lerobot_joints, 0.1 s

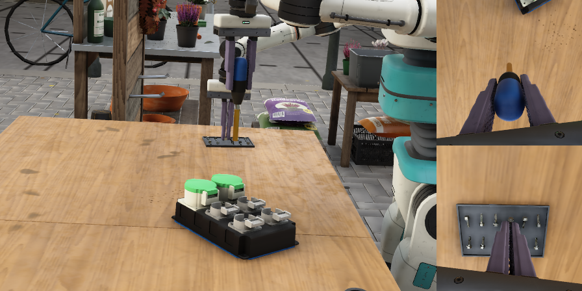R joints 69 42 -89 66 79 -72 108, 546 -332 788, 1 -2 -100, 99 15 1, 3. L joints 93 20 -85 86 93 -97 1, 483 65 1025, -1 0 -100, 91 42 -1, 36. Torso joints 408. Base. Camera 337 1789 1363, 10 -96 -27, -99 -12 6
{"right_j1.pos": 69.1, "right_j2.pos": 41.5, "right_j3.pos": -89.3, "right_j4.pos": 65.8, "right_j5.pos": 79.4, "right_j6.pos": -71.8, "right_j7.pos": 107.7, "right_grip.pos": 2, "left_j1.pos": 93.1, "left_j2.pos": 20.2, "left_j3.pos": -84.8, "left_j4.pos": 86.4, "left_j5.pos": 92.8, "left_j6.pos": -96.8, "left_j7.pos": 1.3, "left_grip.pos": 28, "t1.pos": 407.6, "forward.pos": 0.0, "left.pos": 0.0, "turn_left.pos": 0.0}

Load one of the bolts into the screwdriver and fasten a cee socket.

{"right_j1.pos": 69.6, "right_j2.pos": 43.0, "right_j3.pos": -87.5, "right_j4.pos": 69.2, "right_j5.pos": 82.6, "right_j6.pos": -72.5, "right_j7.pos": 108.6, "right_grip.pos": 0, "left_j1.pos": 93.1, "left_j2.pos": 20.2, "left_j3.pos": -84.8, "left_j4.pos": 86.6, "left_j5.pos": 92.7, "left_j6.pos": -96.8, "left_j7.pos": 1.5, "left_grip.pos": 0, "t1.pos": 408.4, "forward.pos": -0.2, "left.pos": 0.0, "turn_left.pos": 0.0}
